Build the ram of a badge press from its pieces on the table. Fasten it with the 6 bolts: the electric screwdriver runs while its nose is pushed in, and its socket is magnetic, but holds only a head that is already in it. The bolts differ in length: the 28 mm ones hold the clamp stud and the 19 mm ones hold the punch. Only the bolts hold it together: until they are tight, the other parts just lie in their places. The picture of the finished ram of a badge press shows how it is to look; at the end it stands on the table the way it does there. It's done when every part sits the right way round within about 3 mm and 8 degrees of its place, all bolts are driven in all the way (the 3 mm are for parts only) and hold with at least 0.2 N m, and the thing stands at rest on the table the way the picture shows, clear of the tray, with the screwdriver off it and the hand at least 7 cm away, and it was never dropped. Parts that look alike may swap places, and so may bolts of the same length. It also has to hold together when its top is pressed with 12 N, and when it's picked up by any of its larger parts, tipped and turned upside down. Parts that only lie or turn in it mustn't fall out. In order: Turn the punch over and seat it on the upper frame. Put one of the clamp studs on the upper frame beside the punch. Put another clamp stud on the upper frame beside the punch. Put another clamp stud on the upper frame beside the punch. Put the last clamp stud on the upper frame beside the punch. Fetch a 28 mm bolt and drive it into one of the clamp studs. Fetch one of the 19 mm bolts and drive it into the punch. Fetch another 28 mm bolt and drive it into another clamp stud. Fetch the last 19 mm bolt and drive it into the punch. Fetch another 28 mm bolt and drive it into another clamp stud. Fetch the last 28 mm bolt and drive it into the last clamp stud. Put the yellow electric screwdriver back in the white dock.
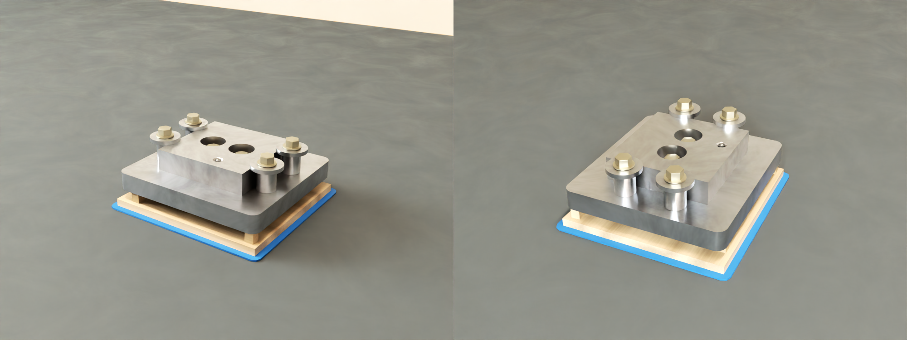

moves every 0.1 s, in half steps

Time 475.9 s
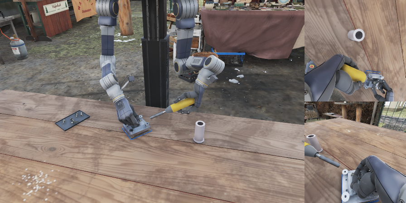C532 R480654447554584504508500400000t518540606i519554607m507545563r490543556l478542551e431618547 L525635451406534492465409523028t515476624i523432624m506434623r490457556l478458551e541620532

Rt499504498
hold
Lt502473491
Rt500504498
hold
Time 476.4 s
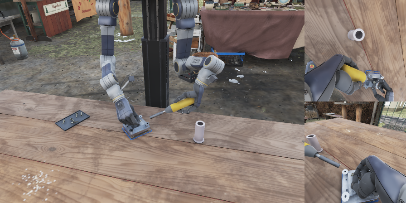C532 R480654447554584504508500400000t518540606i519554607m507545563r490543556l478542551e431618547 L525635451406534492465409523028t515476624i523432624m506434623r490457556l478458551e541620532

Lt503473491m500509497
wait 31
Lm500509496
hold
hold
hold
R496502502 L494502501
R492504503 L488506501
R488506503 L482510504500502502500
R489504505 L480510504500502504500
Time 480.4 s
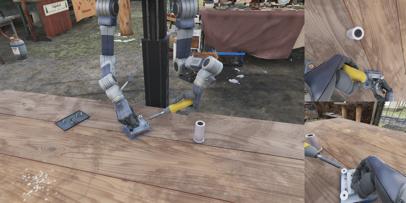C532 R478655448554584504508500400000t518540606i519554607m507545563r490543556l478542551e431618548 L523636451406533493466409523028t515476624i523432624m506434623r490457556l478458551e541620533

R491504505 L478512505
R492502503 L478512505500502502500
R494502503 L484508502
L488504501
hold
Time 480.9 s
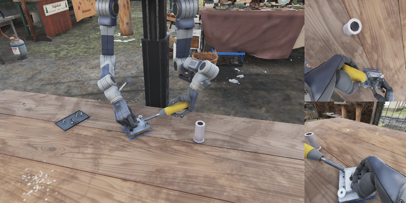C532 R477656448554584504508500400000t518540606i519554607m507545563r490543556l478542551e431618548 L518639451405532494468408523028t515476624i523432624m506434623r490457556l478458551e540620535

hold
Li498514496
hold
hold
Rt499504498
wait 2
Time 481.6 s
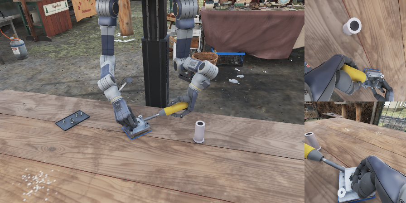C532 R477656448554584504508500400000t518540606i519554607m507545563r490543556l478542551e431618548 L518639451405532494468408523028t515476624i522432624m506434623r490457556l478458551e540620535

Rt500504498
hold
hold
hold
Li499514496
hold
hold
hold
hold
hold
hold
hold
hold
hold
Lt503474492
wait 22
L496498502
L494498501
L490500501
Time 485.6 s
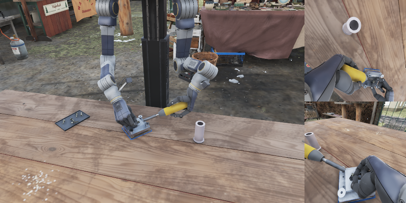C532 R477656448554584504508500400000t518540606i519554607m507545563r490543556l478542551e431618548 L518639451405532494468408523028t515476624i522432624m506434623r490457556l478458551e540620535

L488500499500502502500
L488500499
L488500499
L488500501
L490498503
